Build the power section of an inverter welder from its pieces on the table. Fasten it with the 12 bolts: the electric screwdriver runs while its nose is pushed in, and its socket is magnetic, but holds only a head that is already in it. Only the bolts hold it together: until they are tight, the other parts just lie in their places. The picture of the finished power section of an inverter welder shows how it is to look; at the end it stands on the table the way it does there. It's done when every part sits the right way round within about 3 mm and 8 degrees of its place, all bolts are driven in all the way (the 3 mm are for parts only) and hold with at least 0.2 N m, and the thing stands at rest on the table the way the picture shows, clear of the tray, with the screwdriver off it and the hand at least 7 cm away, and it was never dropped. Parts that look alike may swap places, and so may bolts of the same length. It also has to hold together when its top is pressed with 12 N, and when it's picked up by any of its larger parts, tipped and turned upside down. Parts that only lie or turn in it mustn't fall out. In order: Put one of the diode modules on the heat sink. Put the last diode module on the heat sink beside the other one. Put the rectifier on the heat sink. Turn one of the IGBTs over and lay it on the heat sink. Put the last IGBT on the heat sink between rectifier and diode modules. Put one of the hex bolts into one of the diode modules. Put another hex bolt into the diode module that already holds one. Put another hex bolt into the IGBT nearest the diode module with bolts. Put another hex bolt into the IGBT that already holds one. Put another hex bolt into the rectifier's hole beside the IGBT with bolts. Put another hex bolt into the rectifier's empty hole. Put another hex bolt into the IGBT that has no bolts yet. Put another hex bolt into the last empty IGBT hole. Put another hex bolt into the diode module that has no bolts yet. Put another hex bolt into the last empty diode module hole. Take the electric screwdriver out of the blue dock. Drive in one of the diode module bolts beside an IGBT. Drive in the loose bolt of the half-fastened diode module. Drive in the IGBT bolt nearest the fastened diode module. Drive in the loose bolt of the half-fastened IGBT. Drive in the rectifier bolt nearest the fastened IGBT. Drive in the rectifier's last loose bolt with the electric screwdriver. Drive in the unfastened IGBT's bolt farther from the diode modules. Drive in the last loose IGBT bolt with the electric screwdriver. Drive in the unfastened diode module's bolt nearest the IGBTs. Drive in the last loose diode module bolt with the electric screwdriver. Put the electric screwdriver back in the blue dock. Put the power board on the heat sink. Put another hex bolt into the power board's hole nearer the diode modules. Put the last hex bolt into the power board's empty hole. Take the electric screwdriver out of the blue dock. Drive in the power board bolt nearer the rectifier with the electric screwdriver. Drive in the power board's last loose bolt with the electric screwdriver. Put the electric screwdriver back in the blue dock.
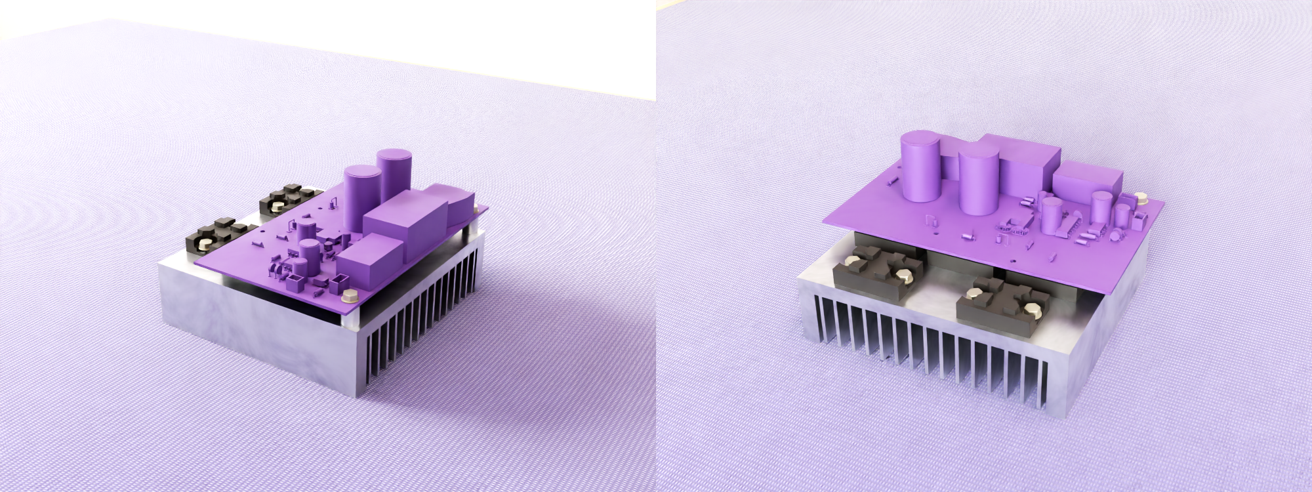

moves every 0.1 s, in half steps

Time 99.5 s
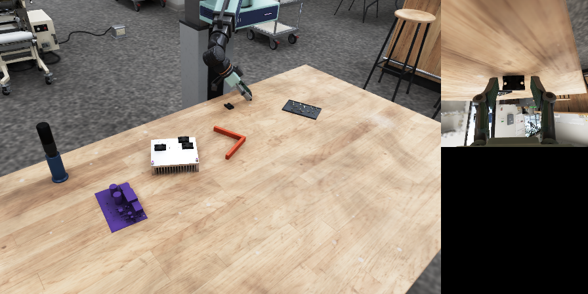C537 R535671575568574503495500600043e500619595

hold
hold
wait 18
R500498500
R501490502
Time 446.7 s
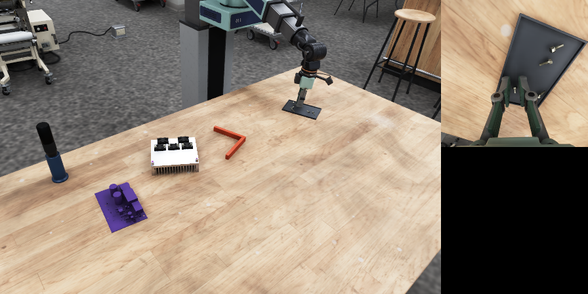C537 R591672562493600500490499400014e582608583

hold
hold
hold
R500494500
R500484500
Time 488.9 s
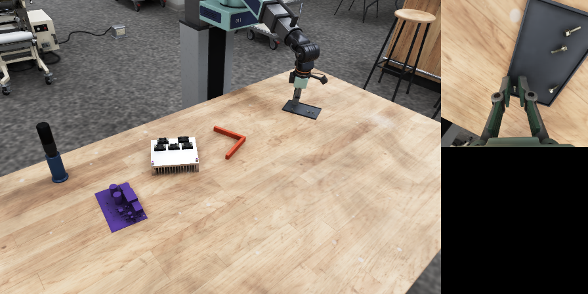C537 R587671566500599513485513402013e576608580

hold
hold
hold
R500496500
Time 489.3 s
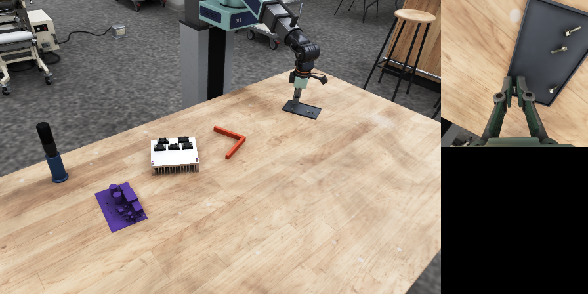C537 R587671566500599513485513402008e576608580

R500486500
R498468501
R499442498
R496420498
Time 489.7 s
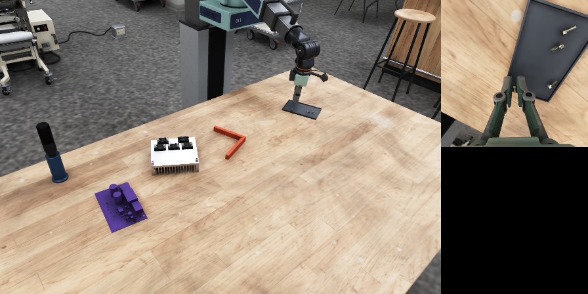C537 R587667567500599513485513402008e575605580

R493402495499500498500
R482400489500500496500
R467408478499500489500
R443428461497500483500
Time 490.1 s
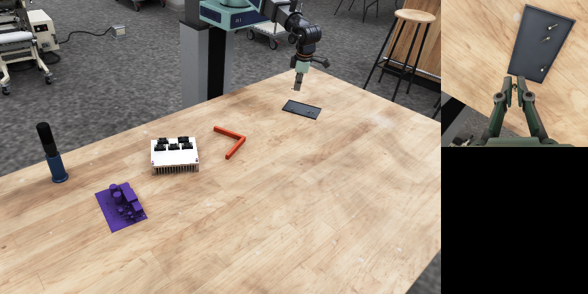C537 R585652565502599512485512402008e572592580

R416456442492502474500
R396480426491502468500
R387496417489502465500
R385502414491500464500
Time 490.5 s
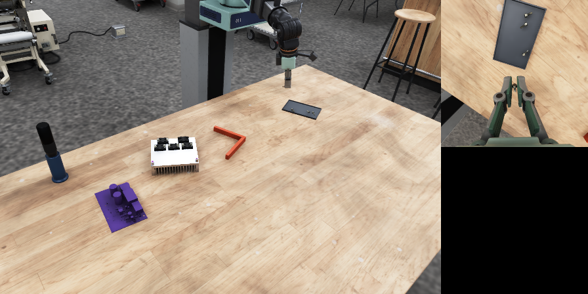C537 R571647555518598509486511402008e553588573

R385502411489500465500
R385500411491500464500
R386500413491500464500
R386500415491500464500
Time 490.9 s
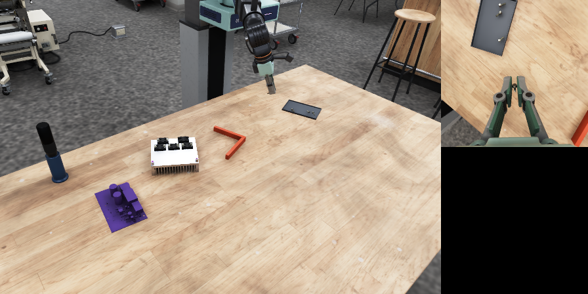C537 R555647543535594505488510401008e529591563

R384498416491500464500
R383498415491500464500
R384500412491500464500
R383502410490500462500
